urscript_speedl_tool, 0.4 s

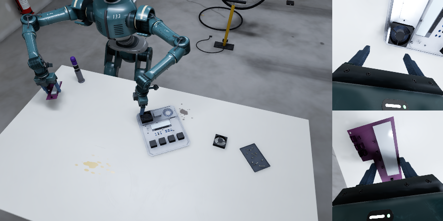R -689 1034 973, 9 100 -4, 99 -8 8, 63. L -151 1029 849, -19 98 5, 27 10 -96, 92. Base. Camera 1136, 0 78 62, 100 0 0

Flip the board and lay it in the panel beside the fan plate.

speedl(in_tool([-0.009, 0.183, -0.112, -0.87, -0.48, -0.54]), a=5) # right
rq_move(138) # right
speedl(in_tool([-0.150, -0.158, -0.069, 0.58, -0.99, 0.19]), a=5) # left
rq_move(0) # left
set_base([0.000, 0.000, 0.000])
